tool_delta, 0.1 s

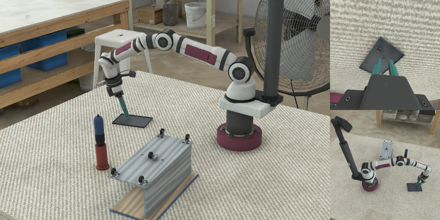R -192 851 1886, 25 97 6, -19 -1 98, 20. Camera 887, -1 41 91, 100 3 0

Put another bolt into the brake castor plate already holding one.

R498499507501500502494
